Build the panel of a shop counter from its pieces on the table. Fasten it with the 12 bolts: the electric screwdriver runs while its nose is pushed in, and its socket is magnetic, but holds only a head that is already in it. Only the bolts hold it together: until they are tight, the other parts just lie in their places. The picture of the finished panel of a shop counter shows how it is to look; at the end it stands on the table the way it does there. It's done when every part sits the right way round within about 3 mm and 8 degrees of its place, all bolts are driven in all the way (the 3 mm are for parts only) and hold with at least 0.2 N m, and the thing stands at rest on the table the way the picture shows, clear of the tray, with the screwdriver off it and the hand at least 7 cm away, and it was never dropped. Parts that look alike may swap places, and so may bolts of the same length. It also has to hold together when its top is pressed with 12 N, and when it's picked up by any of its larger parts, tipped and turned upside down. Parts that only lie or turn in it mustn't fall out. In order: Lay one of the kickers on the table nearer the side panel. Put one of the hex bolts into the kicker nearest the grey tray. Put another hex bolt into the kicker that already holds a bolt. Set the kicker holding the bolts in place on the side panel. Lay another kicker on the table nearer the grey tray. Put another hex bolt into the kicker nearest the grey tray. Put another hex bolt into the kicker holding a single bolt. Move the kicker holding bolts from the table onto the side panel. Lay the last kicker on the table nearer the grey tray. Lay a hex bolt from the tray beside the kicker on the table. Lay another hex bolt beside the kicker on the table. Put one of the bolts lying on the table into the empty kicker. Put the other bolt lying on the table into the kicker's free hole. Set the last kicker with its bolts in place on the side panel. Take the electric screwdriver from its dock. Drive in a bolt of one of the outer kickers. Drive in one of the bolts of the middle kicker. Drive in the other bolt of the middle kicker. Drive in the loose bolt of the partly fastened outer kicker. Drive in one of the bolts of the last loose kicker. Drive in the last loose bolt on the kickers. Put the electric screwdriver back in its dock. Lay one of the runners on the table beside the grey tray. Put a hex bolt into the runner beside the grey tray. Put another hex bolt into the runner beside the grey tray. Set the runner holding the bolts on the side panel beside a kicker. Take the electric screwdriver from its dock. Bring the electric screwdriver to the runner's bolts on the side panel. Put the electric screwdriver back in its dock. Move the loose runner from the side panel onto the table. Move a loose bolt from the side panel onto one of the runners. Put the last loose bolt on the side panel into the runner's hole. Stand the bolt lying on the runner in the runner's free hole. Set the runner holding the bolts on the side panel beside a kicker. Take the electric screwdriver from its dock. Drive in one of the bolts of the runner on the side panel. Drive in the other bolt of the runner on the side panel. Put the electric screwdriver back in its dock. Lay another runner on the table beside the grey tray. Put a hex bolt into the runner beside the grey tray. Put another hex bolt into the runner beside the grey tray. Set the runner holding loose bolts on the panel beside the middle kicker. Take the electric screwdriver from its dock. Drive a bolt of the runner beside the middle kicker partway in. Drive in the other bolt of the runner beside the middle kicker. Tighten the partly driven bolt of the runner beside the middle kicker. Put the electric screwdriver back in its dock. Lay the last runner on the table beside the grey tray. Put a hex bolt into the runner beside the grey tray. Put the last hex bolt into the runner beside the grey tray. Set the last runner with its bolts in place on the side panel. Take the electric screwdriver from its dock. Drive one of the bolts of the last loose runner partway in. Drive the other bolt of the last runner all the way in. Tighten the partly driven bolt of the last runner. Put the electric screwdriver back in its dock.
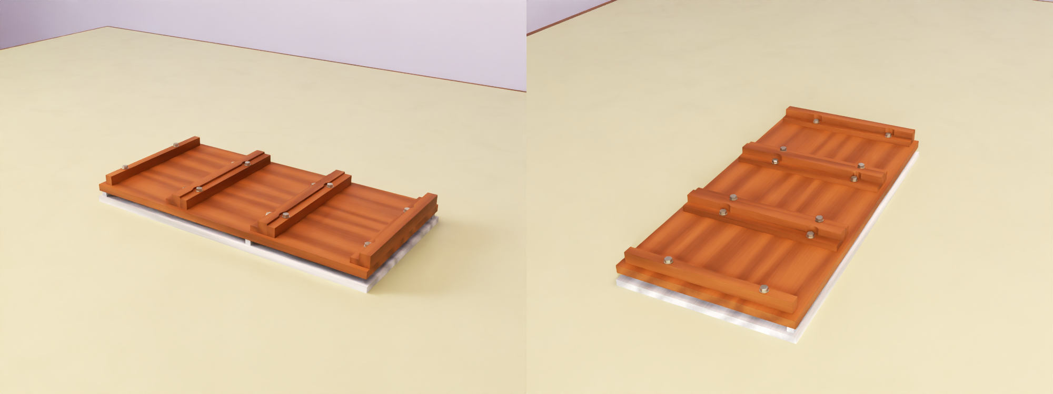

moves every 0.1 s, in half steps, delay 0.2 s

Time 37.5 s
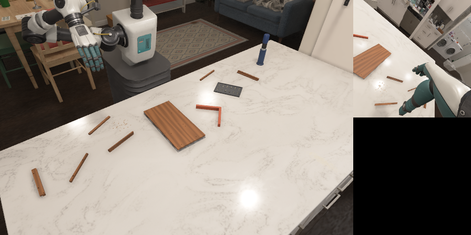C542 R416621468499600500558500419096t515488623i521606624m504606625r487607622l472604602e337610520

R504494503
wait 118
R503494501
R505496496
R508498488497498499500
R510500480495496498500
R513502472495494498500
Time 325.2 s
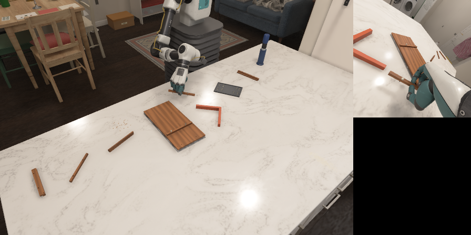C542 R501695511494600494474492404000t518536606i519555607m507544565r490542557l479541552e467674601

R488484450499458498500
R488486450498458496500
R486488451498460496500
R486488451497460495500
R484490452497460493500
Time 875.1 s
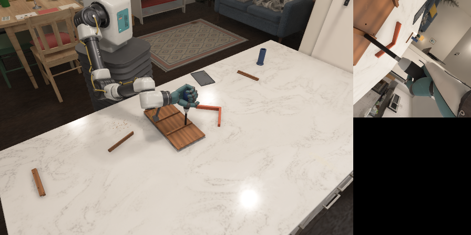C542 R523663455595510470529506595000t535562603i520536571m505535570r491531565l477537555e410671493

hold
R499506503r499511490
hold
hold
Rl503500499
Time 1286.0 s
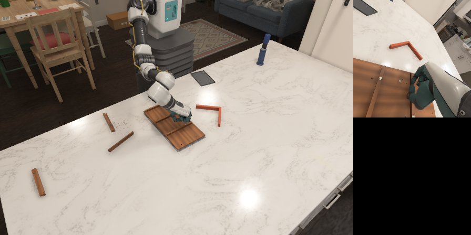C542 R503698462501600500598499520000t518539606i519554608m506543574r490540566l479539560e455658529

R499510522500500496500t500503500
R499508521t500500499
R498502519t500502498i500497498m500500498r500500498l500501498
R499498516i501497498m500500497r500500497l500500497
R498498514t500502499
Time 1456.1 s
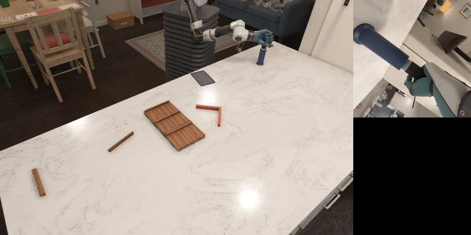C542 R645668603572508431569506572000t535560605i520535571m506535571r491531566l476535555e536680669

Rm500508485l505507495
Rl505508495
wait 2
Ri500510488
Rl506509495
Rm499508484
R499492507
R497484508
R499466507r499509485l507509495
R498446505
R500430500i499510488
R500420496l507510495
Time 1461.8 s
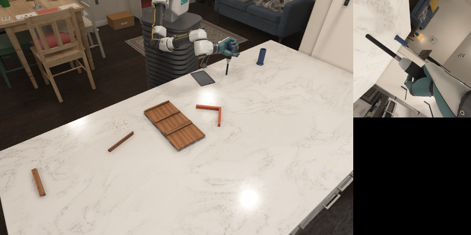C542 R579652542594510468531505595000t535561604i519535571m506535571r491531566l477535555e465658583

Rl507512498 B493444500
B493443500
B494444500
B494443499
B494444499
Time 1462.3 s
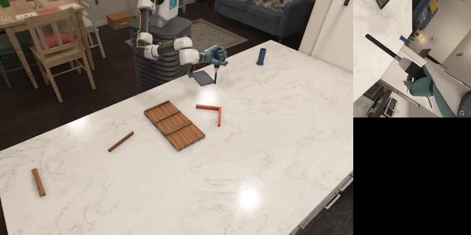C542 R560652520594509468531505595000t535561604i519535571m505535571r491531566l477536555e446658560

B494445500
B494446500
B493446500
R499496503 B494448500
B494448500
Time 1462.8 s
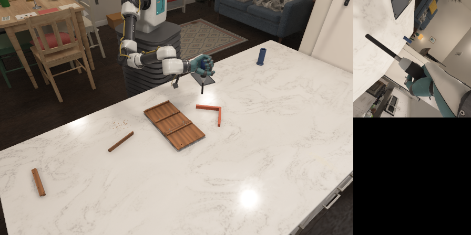C542 R541652497594509468532504595000t535561604i519535571m505535571r491531566l477536555e427658538

B494451499
Rm500508484 B494453499
B495455500
B495457500
B496460500
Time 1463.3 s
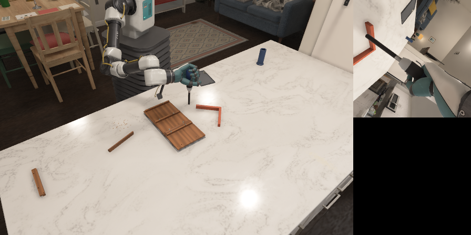C542 R523652477594509468532505595000t535561604i519535571m505535571r491531566l477536555e411659518

Ri501510488 B496463500
Rm499508484 B496466500
B496468500
B497471500
B497475500
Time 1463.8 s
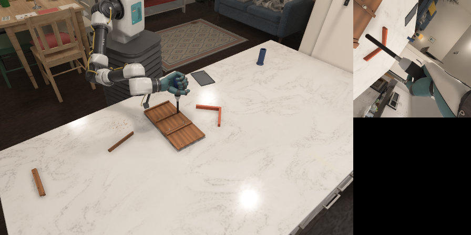C542 R511652461594510468532505595000t535561604i520535571m505535571r491531566l477536555e398659503

B497478500
Rr498509486 B498481500
B499484500
B499488499
B499492500
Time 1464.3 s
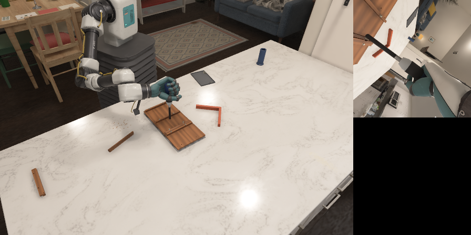C542 R503652452594509468532505595000t535561604i520535571m505535571r491531566l477536555e391659495

B499496500
hold
hold
Rm500508484
hold
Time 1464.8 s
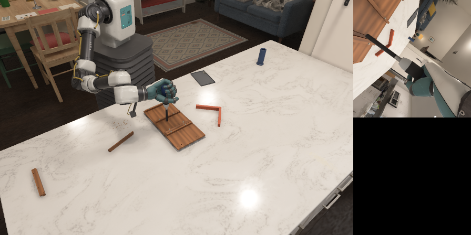C542 R501652450594509468532505595000t535561604i520535571m505535571r491531566l477536555e389659493

hold
hold
hold
Rr499510486
hold
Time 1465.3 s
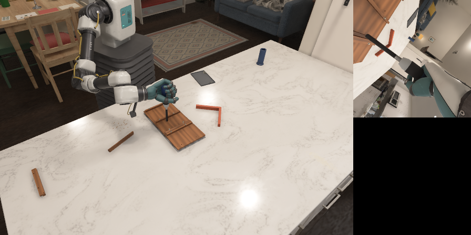C542 R501652450594510468532505595000t535561604i519535571m506535571r491531566l477536555e389658493

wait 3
Ri500510488
hold
hold
Rm499508484
hold
hold
R499496503
R496500497l508512497
R493504490
R488510484i501510488
R487512482500500500500
R488510484
R492504488
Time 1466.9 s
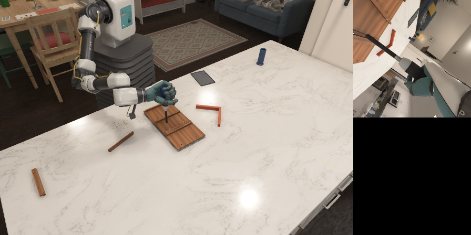C542 R499655447594509468532505595000t535561604i520535571m505535571r491531566l477535555e389658492

hold
Rm500508484
hold
hold
hold
R499496503l508512498
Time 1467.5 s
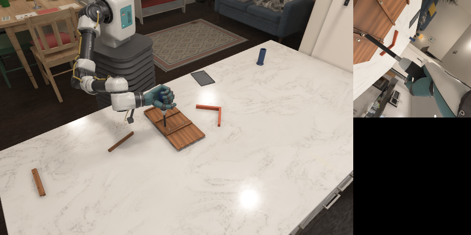C542 R498656444594509468532504595000t535561604i520535571m505535571r491531566l477535555e389657492

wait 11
Rm499508484
hold
hold
hold
hold
hold
hold
Rl507512499
hold
hold
hold
Rm500508484
hold
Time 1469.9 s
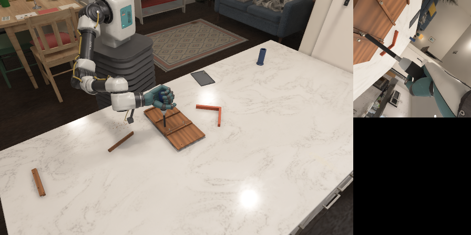C542 R498656444594509468532504595000t535561604i520535571m505534570r491531566l476536555e389657492

hold
hold
Ri500510488l508512498
hold
hold
Rm499509485
hold
hold
Rm500509486
Ri501510488
hold
hold
hold
Rl508512497
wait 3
R504496505498500501500
R510498507m499509487
R516502510496500502500
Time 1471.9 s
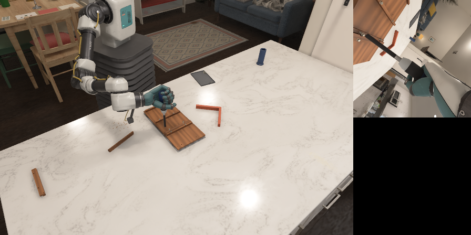C542 R498656444594509468532505595000t535561604i520535571m506534570r491531566l477536555e389657492

R518504514
R517504512497500504500
R511500510
R507498506
hold
